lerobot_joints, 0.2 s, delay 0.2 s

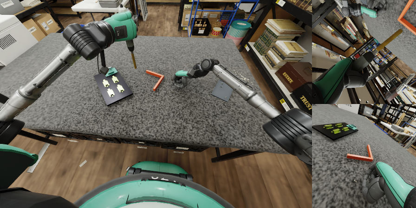R joints 59 28 -57 72 77 -57 -13, 583 -60 24, -19 18 -96, 71 70 -1, 0, tips 18 42 103, 19 53 104, 7 44 65, -10 40 58, -21 40 53. L joints 45 53 -33 124 20 -42 -48, 609 177 334, 96 28 -5, -27 96 10, 0, tips 34 -64 103, 20 -40 66, 5 -38 66, -10 -34 62, -22 -33 59. Torso joints 230. Base. Camera 138 8 508, 55 7 -83, 10 -99 -1
{"right_j1.pos": 59.0, "right_j2.pos": 28.4, "right_j3.pos": -56.7, "right_j4.pos": 71.7, "right_j5.pos": 77.0, "right_j6.pos": -56.8, "right_j7.pos": -13.2, "right_grip.pos": 0, "right_thumb_x.pos": 18.4, "right_thumb_y.pos": 42.0, "right_thumb_z.pos": 103.4, "right_index_x.pos": 19.4, "right_index_y.pos": 52.9, "right_index_z.pos": 104.2, "right_middle_x.pos": 6.5, "right_middle_y.pos": 44.1, "right_middle_z.pos": 65.2, "right_ring_x.pos": -9.6, "right_ring_y.pos": 40.3, "right_ring_z.pos": 58.1, "right_little_x.pos": -21.1, "right_little_y.pos": 39.9, "right_little_z.pos": 52.5, "left_j1.pos": 44.5, "left_j2.pos": 52.8, "left_j3.pos": -33.1, "left_j4.pos": 124.2, "left_j5.pos": 19.6, "left_j6.pos": -41.9, "left_j7.pos": -48.2, "left_grip.pos": 0, "left_thumb_x.pos": 34.4, "left_thumb_y.pos": -64.4, "left_thumb_z.pos": 102.6, "left_index_x.pos": 20.1, "left_index_y.pos": -39.6, "left_index_z.pos": 65.8, "left_middle_x.pos": 5.1, "left_middle_y.pos": -38.4, "left_middle_z.pos": 66.0, "left_ring_x.pos": -9.5, "left_ring_y.pos": -34.4, "left_ring_z.pos": 61.5, "left_little_x.pos": -22.5, "left_little_y.pos": -32.7, "left_little_z.pos": 58.5, "t1.pos": 229.8, "forward.pos": 0.0, "left.pos": 0.0, "turn_left.pos": 0.0}

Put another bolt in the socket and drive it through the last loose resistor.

{"right_j1.pos": 59.0, "right_j2.pos": 26.8, "right_j3.pos": -55.2, "right_j4.pos": 67.5, "right_j5.pos": 80.8, "right_j6.pos": -57.4, "right_j7.pos": -17.3, "right_grip.pos": 1, "right_thumb_x.pos": 17.5, "right_thumb_y.pos": 35.0, "right_thumb_z.pos": 106.0, "right_index_x.pos": 18.5, "right_index_y.pos": 59.0, "right_index_z.pos": 107.8, "right_middle_x.pos": 6.6, "right_middle_y.pos": 42.6, "right_middle_z.pos": 73.7, "right_ring_x.pos": -10.1, "right_ring_y.pos": 40.0, "right_ring_z.pos": 65.8, "right_little_x.pos": -21.1, "right_little_y.pos": 38.8, "right_little_z.pos": 59.8, "left_j1.pos": 44.7, "left_j2.pos": 52.8, "left_j3.pos": -33.1, "left_j4.pos": 124.2, "left_j5.pos": 20.0, "left_j6.pos": -42.1, "left_j7.pos": -48.2, "left_grip.pos": 0, "left_thumb_x.pos": 34.0, "left_thumb_y.pos": -65.3, "left_thumb_z.pos": 102.0, "left_index_x.pos": 21.6, "left_index_y.pos": -47.6, "left_index_z.pos": 57.8, "left_middle_x.pos": 5.0, "left_middle_y.pos": -45.7, "left_middle_z.pos": 59.1, "left_ring_x.pos": -10.1, "left_ring_y.pos": -41.4, "left_ring_z.pos": 54.5, "left_little_x.pos": -23.3, "left_little_y.pos": -41.7, "left_little_z.pos": 47.5, "t1.pos": 229.9, "forward.pos": 0.0, "left.pos": 0.1, "turn_left.pos": 0.0}
